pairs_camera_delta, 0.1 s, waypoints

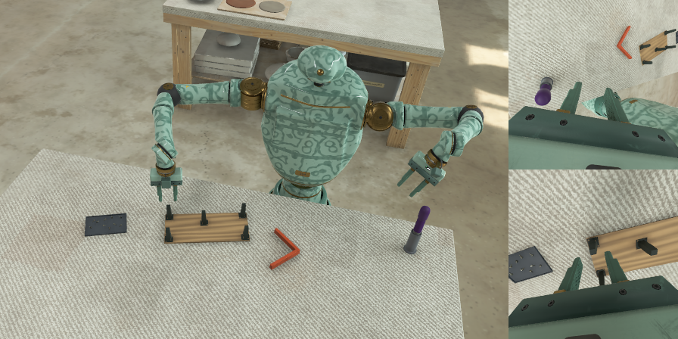R -316 102 1912, -5 80 60, 99 -2 11, 42. L 508 62 1740, -52 69 51, -75 -65 11, 42. Base. Camera 1441, 7 -76 -65

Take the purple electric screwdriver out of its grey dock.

R: position x=+0 y=+0 z=+1 rotation rx=+0.3 ry=+0.1 rz=-0.2 | L: position x=+0 y=+0 z=+0 rotation rx=+0.1 ry=+0.3 rz=+0.5 | base forward=-11 left=-14 turn_left=+0.0
